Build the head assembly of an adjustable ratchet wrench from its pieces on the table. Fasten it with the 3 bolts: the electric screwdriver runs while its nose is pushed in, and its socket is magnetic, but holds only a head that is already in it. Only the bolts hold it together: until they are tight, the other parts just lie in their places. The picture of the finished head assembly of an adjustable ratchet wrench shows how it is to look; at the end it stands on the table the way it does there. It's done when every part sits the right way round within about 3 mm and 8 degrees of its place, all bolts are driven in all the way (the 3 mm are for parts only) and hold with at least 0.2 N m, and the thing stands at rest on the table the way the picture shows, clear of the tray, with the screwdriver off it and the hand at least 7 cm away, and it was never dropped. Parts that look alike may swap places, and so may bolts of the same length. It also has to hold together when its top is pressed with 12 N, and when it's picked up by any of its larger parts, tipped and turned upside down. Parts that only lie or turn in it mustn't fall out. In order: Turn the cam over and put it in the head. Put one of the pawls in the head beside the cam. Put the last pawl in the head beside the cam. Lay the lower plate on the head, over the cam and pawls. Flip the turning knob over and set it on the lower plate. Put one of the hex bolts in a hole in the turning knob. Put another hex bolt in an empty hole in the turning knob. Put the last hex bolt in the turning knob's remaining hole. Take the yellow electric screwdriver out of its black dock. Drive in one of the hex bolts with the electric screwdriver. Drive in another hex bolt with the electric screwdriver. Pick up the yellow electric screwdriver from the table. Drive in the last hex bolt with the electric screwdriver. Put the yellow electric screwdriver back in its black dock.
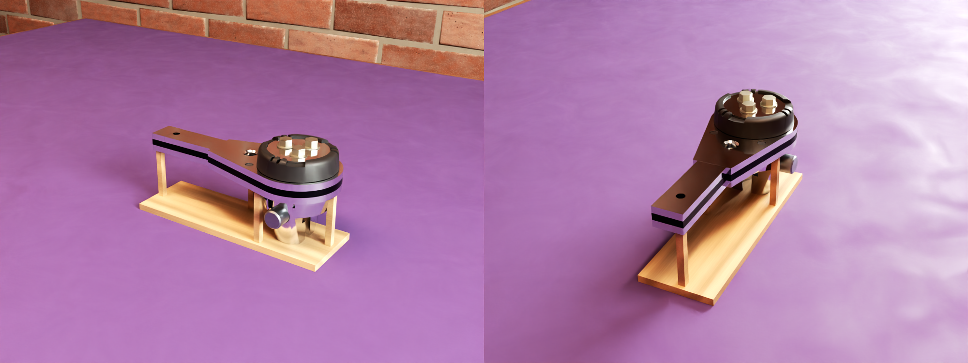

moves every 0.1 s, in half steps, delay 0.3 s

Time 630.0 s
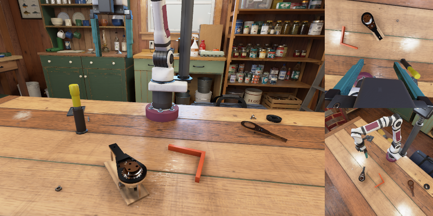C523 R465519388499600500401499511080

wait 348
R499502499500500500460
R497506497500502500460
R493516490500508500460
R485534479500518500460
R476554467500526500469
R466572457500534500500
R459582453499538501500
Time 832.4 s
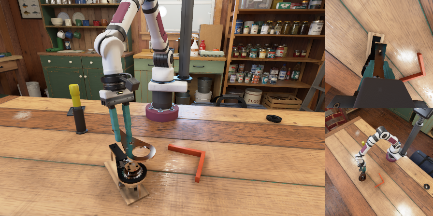C523 R471574366510599488579500562023

R497512497
R499508499
hold
hold
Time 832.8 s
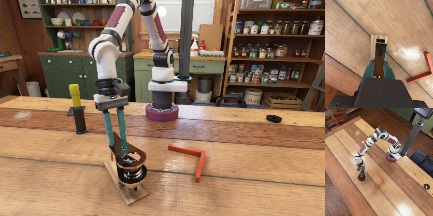C523 R468577364510599486583500556023

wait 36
R503500500
R503504500
R500510500499500501500
R500512500
R500514500
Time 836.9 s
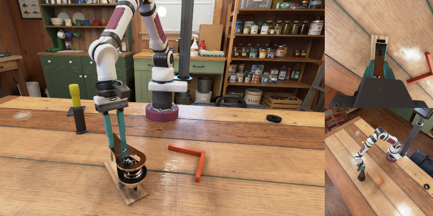C523 R468578364510599486583500556023

R501514499500498500500
R500510500
R500506500
R500506500
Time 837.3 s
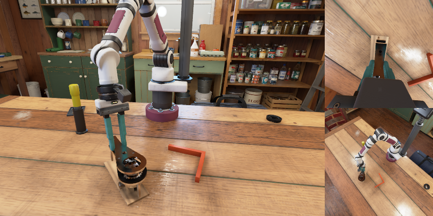C523 R469581364509599486583501556023

hold
R500502500
hold
hold
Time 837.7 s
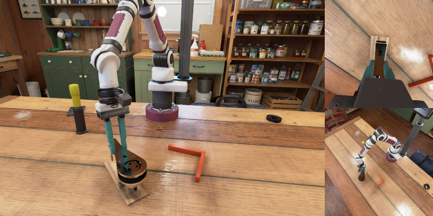C523 R469583364509599486582501557023

R500500500501500501500
hold
hold
hold
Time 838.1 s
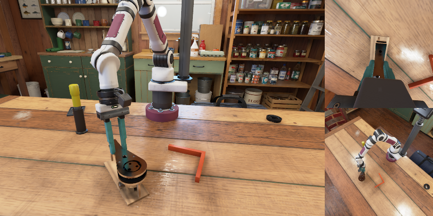C523 R469583364509599486582501557023

hold
hold
hold
hold
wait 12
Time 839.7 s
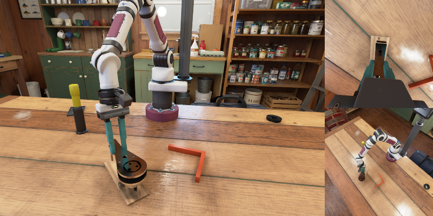C523 R469583364508599486582501557023

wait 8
R500498497
R500498497499502499500
hold
R500498500
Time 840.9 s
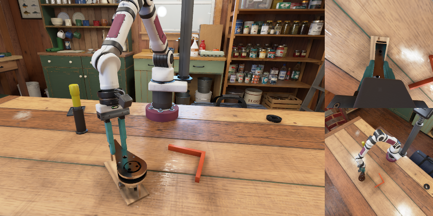C523 R469584364508599487582501557023

hold
R501498501
hold
hold
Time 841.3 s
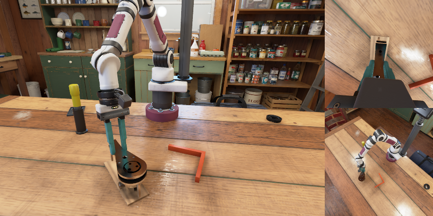C523 R469584364508599486582501557023

R500498500
hold
hold
hold
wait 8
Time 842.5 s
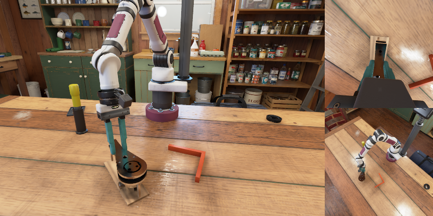C523 R469584364508599486583501556023

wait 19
R500500500
R500502500
R500504500
R500504500
hold
hold
hold
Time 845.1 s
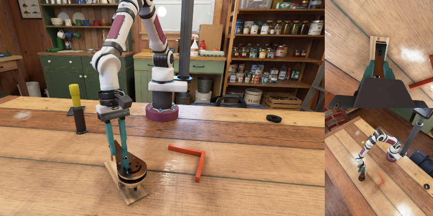C523 R469585364508599486583501556023

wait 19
R499500499
hold
R497502500
R499500499
hold
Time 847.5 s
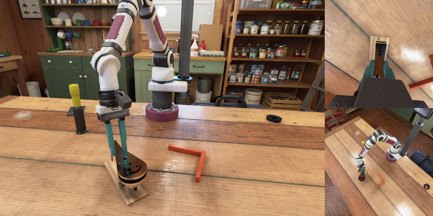C523 R469585364509599486582501557023

R500500500
R501500501
hold
hold
hold
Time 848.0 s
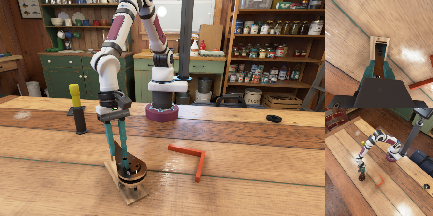C523 R469585364509599487582501557023

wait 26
R500502500
R500504500499500499500
hold
hold
hold
hold
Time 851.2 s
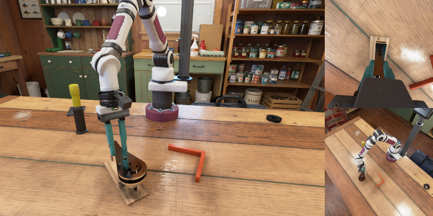C523 R469585364509599486583501556023

hold
R500506500500500500514
R500506500500500500511
hold
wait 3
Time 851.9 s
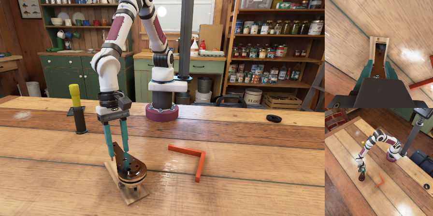C523 R469585364509599486583500556033

hold
R500492500
R500480500
R500474500
R500474500
R499480499
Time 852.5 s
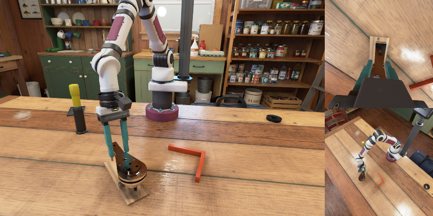C523 R469586364509599486583501556034

hold
hold
hold
hold
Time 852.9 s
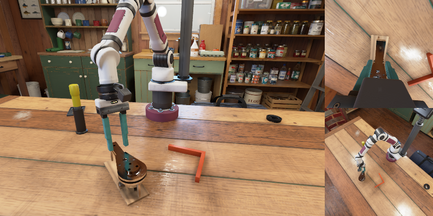C523 R469580364509599486583501556034

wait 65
R503500500500498500540
R506498503500496500540
R517496509499488501540
R535494519496470501530
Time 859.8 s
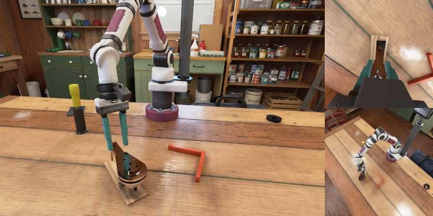C523 R468580364509599486583501556034

R554492529493454501500
R573488537490440501500
R586486544489430503500
R593486549489424503500
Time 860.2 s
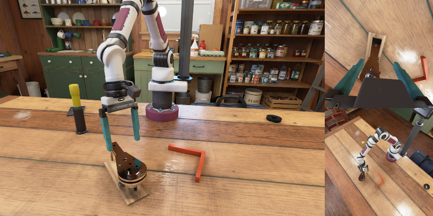C523 R472579366510598486576502565079

R595486550489424500500
R593488549489424500500
R592488550489424500500
R593490549486424500500
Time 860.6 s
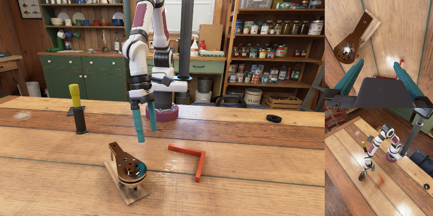C523 R492576376515597483530512595080

R595492550486424500500
R595492550487426499500
R596492551486426497500
R595494550484424496500
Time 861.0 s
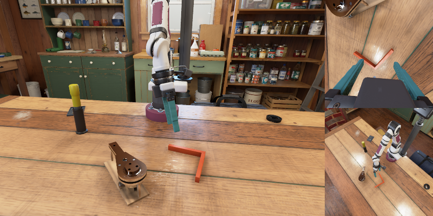C523 R512574386522596483475522594080

R593496551484426496500
R593498551483426497500
R595498550483426497500
R595500550483426494500
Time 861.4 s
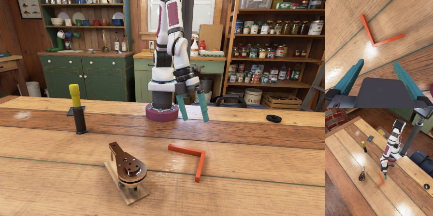C523 R532573397529595487430531565080

R596504551482426493500
R596506554482426493500
R594506553482426493500
R594506553482426490500
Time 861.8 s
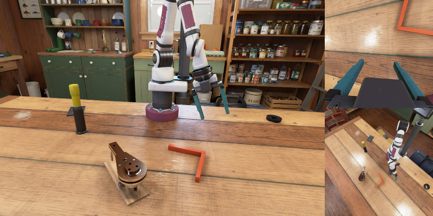C523 R552573407536593492408536516080

R594508553482426490500
R593512551480426489500
R593514551482428487500
R594514553480428486500
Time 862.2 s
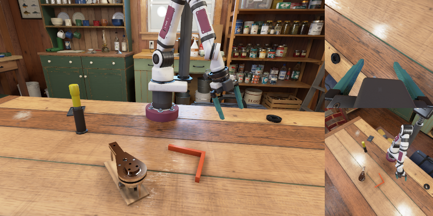C523 R571575418541591499416538462080

R594516553480428486500
R593518551482428484500
R593518551480428483500
R593520551479430482500
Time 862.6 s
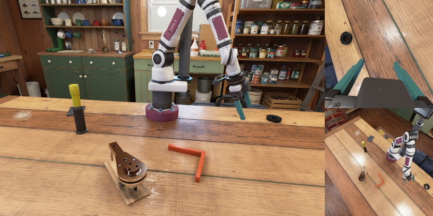C523 R591579429545589509450533420080

R592522553480430480500
R593522554482430479500
R592522553482432479500
R586522550485436479500
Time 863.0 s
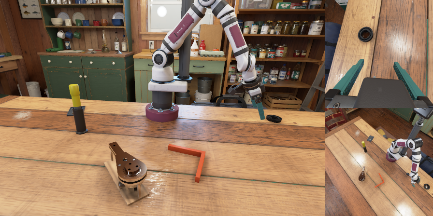C523 R610584440546586520501522402080

R576520543486444480500
R555516530490460484500
R537512520494476489500
R525516514
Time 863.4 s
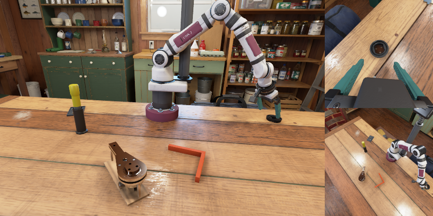C523 R629589451545584532549506413080

R518518510499496496500
R510512504
R503504500
hold
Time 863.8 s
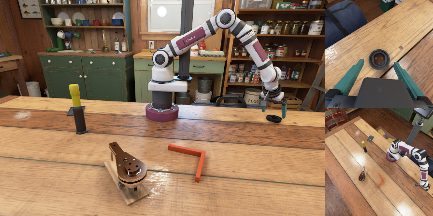C523 R636593455544582535562500422080

hold
hold
hold
hold
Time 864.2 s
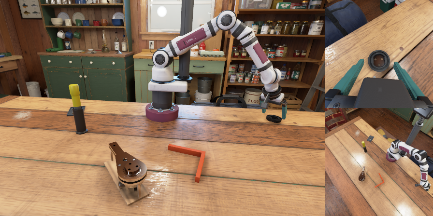C523 R637593456545582535563499422080

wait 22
R501502501
R503504503
R504510504
R508514506
R510516507
R508518509
R507514507
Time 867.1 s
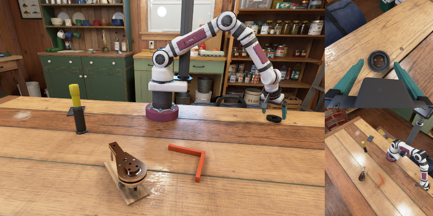C523 R637595456545582535563499422080

R504508504
hold
hold
hold
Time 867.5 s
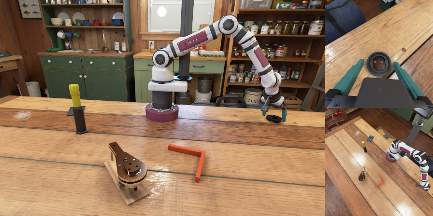C523 R639598458545582535563499422080

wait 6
R500500500500500500492
hold
hold
R500500500500500500492
hold
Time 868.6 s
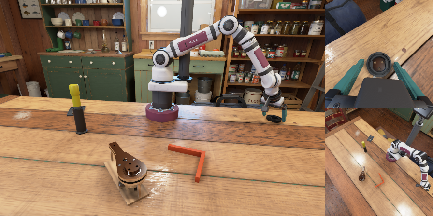C523 R639598458545582535563499422080

R500500500500500500492
hold
hold
hold
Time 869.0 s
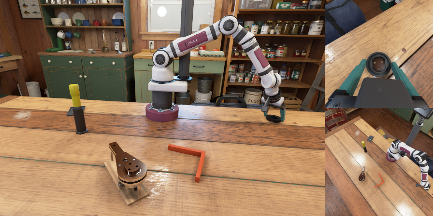C523 R639598458545582535563499422067

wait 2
R500494500
R500486500
R500468500
R499450499
R490450493494502503500
R479466484484502504500
